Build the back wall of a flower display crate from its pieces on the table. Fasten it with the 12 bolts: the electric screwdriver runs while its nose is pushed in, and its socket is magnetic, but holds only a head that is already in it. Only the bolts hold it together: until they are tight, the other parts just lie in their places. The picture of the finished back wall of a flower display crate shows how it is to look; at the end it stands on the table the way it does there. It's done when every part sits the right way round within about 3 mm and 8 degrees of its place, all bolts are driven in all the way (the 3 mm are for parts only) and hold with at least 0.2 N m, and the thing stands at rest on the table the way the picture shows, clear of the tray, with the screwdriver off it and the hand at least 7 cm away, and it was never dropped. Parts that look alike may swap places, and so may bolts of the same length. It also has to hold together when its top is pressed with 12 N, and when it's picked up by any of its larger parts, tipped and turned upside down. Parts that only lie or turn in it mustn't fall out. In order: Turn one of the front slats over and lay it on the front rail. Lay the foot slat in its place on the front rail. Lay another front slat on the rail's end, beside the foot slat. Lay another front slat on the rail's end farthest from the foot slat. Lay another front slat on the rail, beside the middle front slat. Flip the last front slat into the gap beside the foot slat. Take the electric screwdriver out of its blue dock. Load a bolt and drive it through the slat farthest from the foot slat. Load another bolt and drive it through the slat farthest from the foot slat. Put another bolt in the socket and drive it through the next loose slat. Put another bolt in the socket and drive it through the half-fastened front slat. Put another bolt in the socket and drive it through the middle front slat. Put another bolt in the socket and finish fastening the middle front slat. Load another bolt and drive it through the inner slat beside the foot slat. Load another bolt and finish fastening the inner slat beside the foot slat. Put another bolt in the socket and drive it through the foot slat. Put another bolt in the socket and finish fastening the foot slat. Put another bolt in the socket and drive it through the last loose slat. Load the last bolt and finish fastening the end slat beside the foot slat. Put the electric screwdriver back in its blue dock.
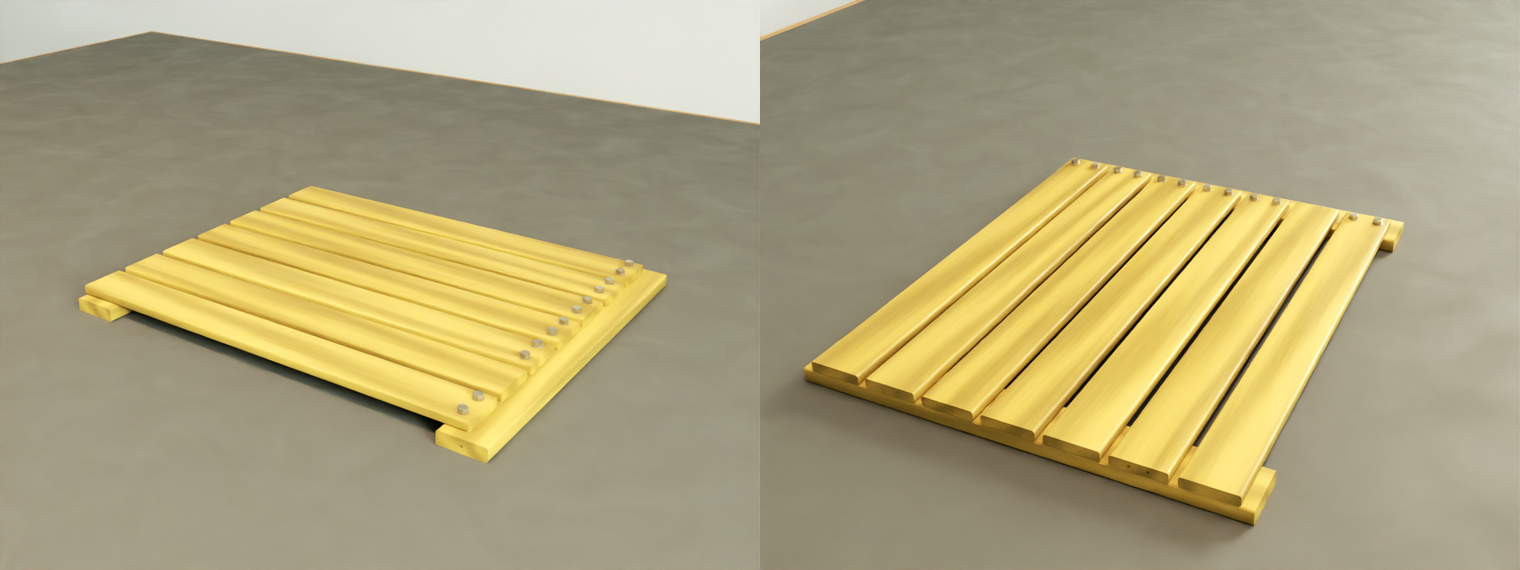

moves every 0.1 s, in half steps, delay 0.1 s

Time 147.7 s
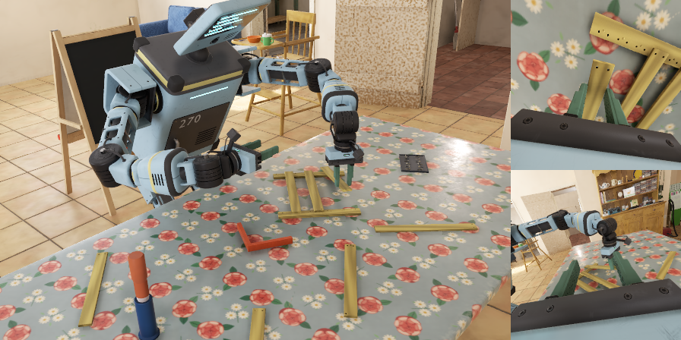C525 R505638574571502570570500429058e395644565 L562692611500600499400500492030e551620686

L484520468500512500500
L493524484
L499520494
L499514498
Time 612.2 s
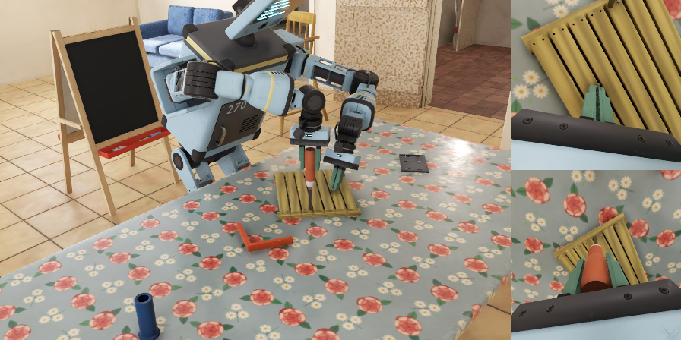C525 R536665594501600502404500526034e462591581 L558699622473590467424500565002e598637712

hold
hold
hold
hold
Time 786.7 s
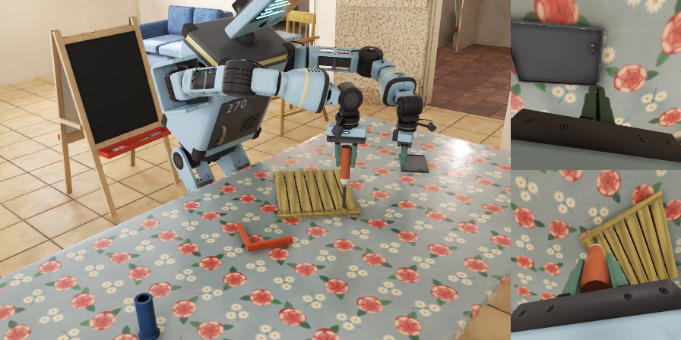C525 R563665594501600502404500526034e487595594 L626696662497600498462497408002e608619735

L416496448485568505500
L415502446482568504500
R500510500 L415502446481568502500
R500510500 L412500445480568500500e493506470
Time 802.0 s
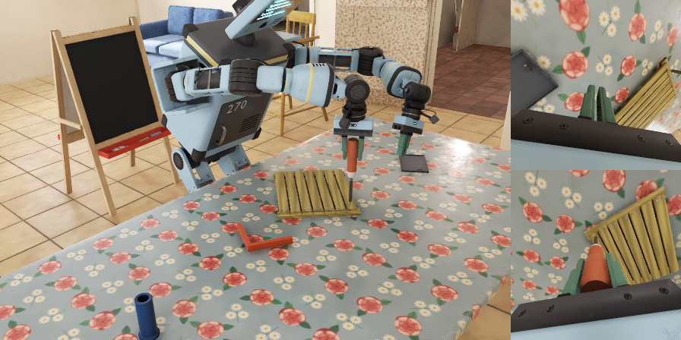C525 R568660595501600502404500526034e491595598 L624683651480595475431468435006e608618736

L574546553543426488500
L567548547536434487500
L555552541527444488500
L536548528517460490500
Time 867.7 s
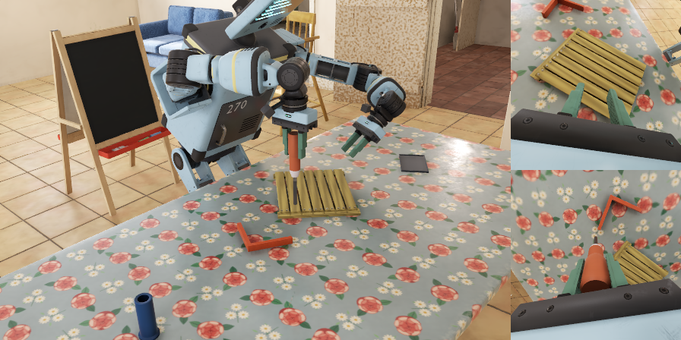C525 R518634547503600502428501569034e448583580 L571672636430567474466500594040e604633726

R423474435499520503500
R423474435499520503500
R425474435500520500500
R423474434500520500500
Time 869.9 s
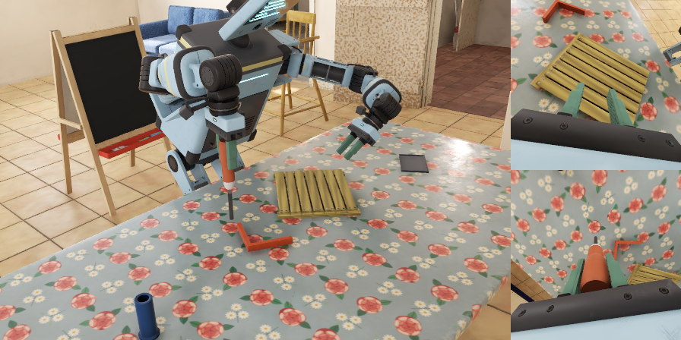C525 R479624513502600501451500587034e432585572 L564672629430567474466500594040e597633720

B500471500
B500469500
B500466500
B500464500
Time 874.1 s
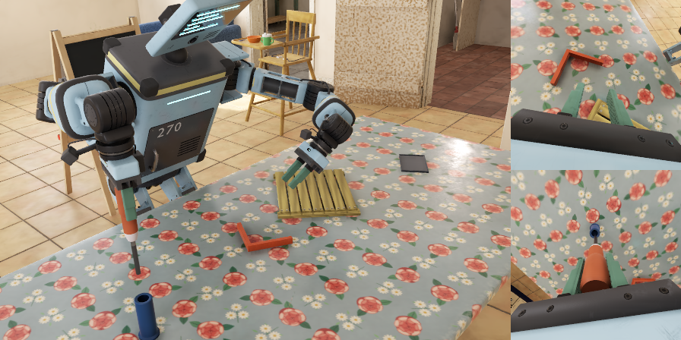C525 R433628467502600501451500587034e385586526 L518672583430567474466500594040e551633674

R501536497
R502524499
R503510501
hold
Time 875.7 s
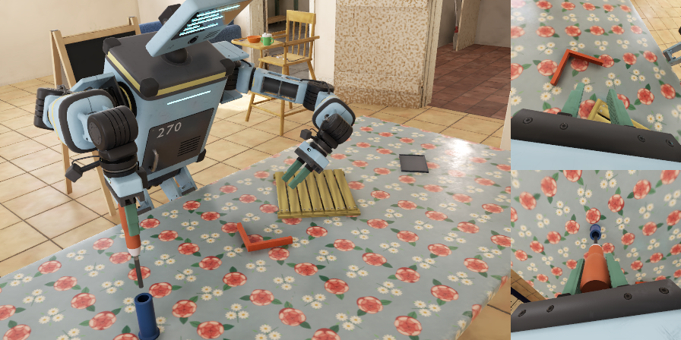C525 R433636466502600501451500587034e384590524 L518672583430567474466500594040e551633674

R497556499
R499572498
R500580500
R500574500
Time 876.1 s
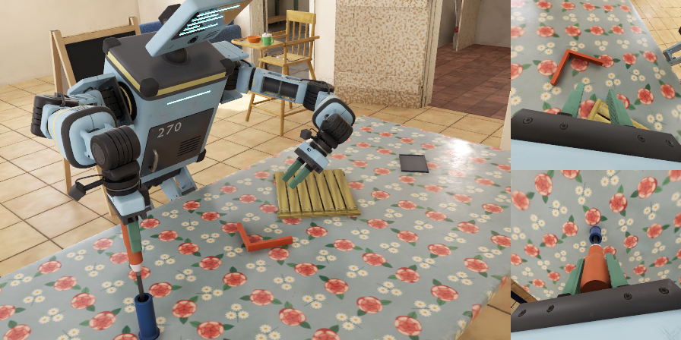C525 R433650466502600502451500587034e381596522 L518672583430567474466500594040e551633674

R500562500
R501546502
R499530503
R499516503
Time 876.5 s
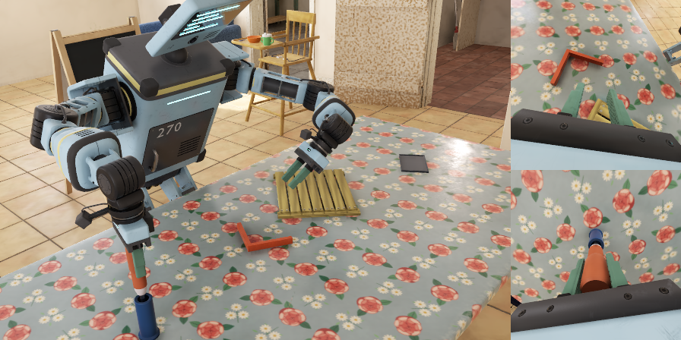C525 R433662466502600502451500587034e380601522 L518672583430567474466500594040e551633674

hold
hold
R500498500
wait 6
R500502500
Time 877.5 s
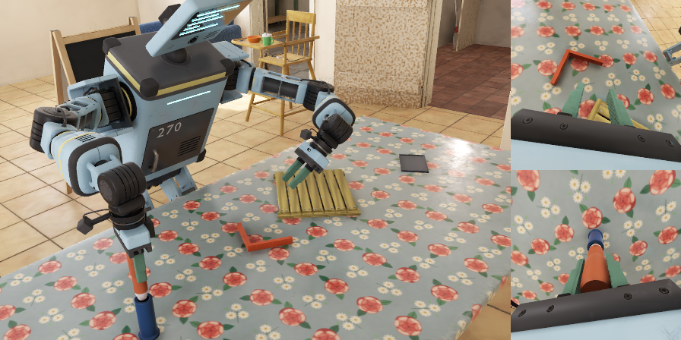C525 R433664466502600501451500587034e380601521 L518672583430567474466500594040e551633674

R500506500
R500508500
R501508502
R501508502
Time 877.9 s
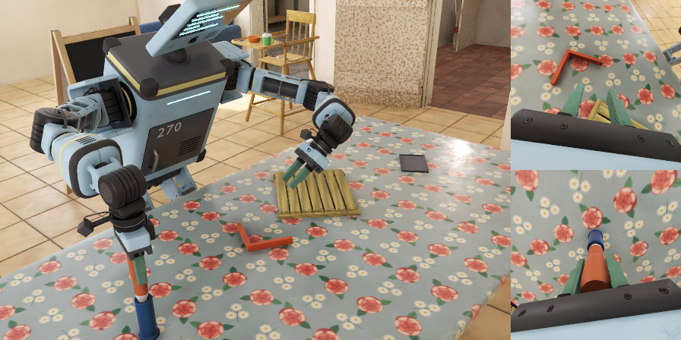C525 R433666466502600502451500587034e380602521 L518672583430567474466500594040e551633674

R500506500
hold
R500500500
hold
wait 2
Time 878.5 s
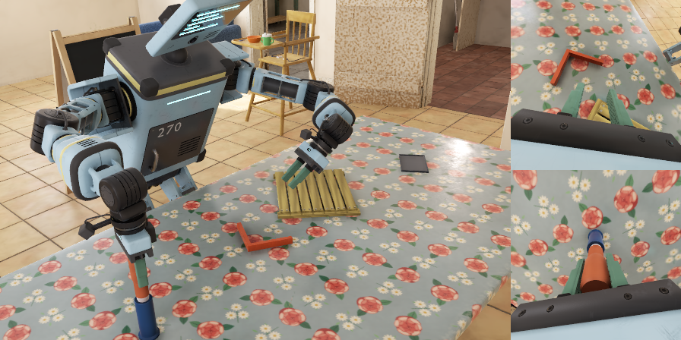C525 R433667466502600501451500587034e381602521 L518672583430567474466500594040e551633674

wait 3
R498500501500500500514
R498500501500500500508
hold
hold
R502500499500500500514
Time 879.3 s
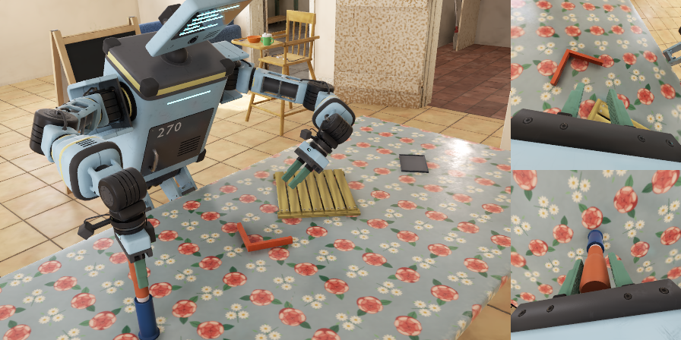C525 R433667466503600501451500587042e380602521 L518672583430567474466500594040e551633674

hold
hold
hold
R498500501500500500514
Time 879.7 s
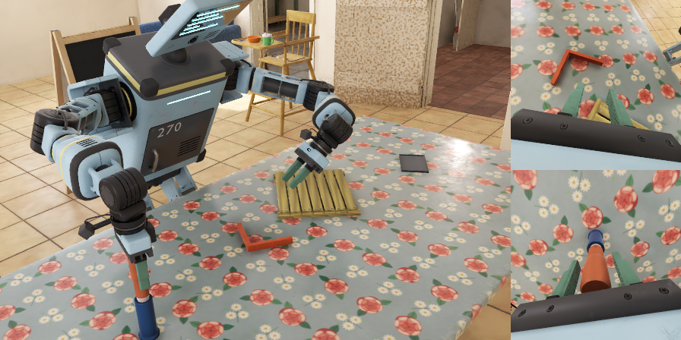C525 R433667466503600501451500587056e381602521 L518672583430567474466500594040e551633674

R498492501
R500480500
R502464499e504478505
R500450500
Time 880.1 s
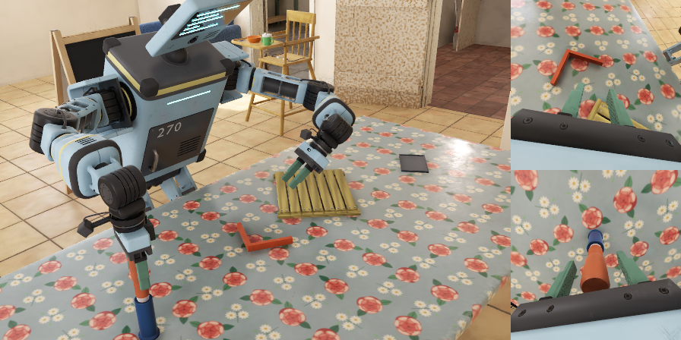C525 R433664466503600501451500587070e381600522 L518672583430567474466500594040e551634674

R500436500
R500430500
R500434500
R500438500
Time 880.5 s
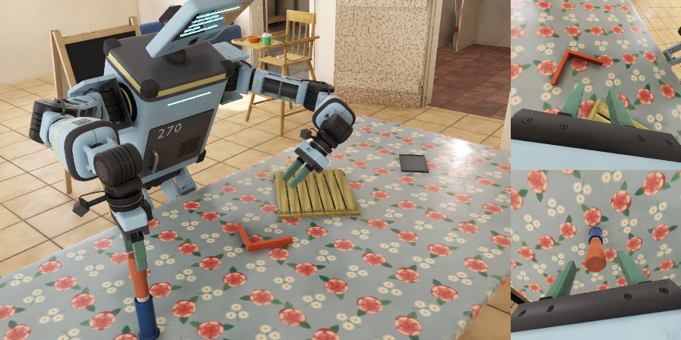C525 R433650466503600501451500587070e381594523 L518671583430567474466500594040e551634674

R500452500
R500466500
R500484500
R500494500
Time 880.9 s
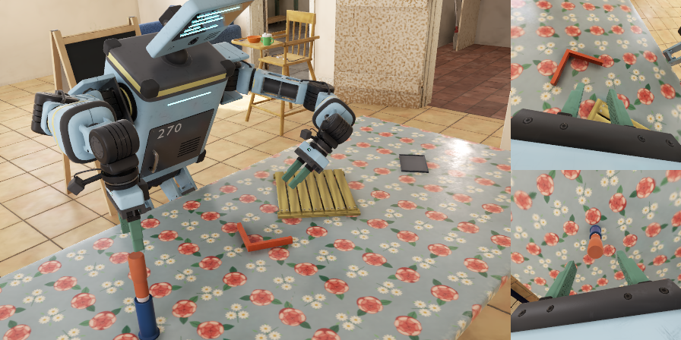C525 R433641466503600501451500587070e383591524 L518672583430567474466500594040e551634674

hold
hold
hold
hold
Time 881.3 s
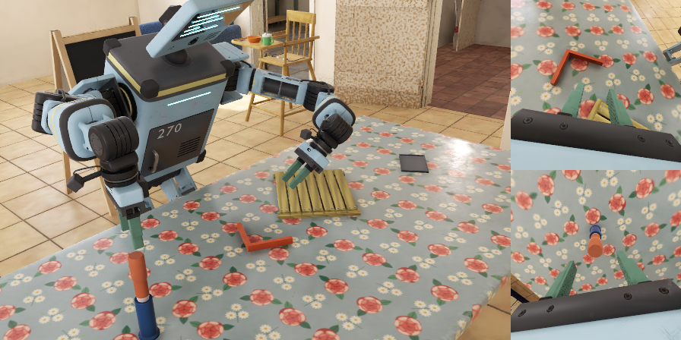C525 R433641466503600502451500587070e383591524 L518672583430567474466500594040e551634674

hold
hold
hold
hold
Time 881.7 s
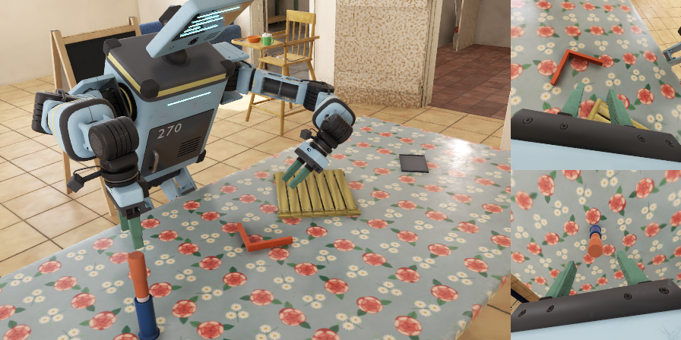C525 R433641466503600501451500587070e383591524 L518672583430567474466500594040e551634674

done
